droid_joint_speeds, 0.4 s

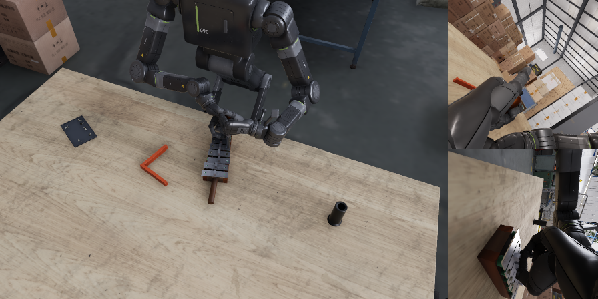R joints 32 13 -73 112 9 -48 -39, 353 153 55, 76 23 -61, -29 96 1, 0, tips 18 40 106, 20 50 107, 7 44 64, -10 42 57, -22 41 52. L joints -1 30 -1 106 129 -66 7, 338 136 210, -41 -89 19, -91 39 -11, 0, tips 68 -95 79, 22 -32 70, 5 -30 61, -11 -28 58, -29 -50 72. Torso joints 282. Base. Camera 1167 517 1083, -58 -25 -77, -40 91 1

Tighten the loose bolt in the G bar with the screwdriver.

[0.00, 0.00, 0.00, 0.00, 0.00, 0.00, 0.00, 1.00, 0.000, 0.000, 0.000, 0.000, 0.000, 0.000, 0.000, 0.000, 0.000, 0.000, 0.000, 0.000, 0.000, 0.000, 0.000, 0.00, 0.00, 0.00, -0.01, 0.00, -0.01, -0.01, 1.00, 0.000, 0.000, 0.000, 0.000, 0.000, 0.000, 0.000, 0.000, 0.000, 0.000, 0.000, 0.000, 0.000, 0.000, 0.000, 0.000, 0.000, 0.000, 0.000]
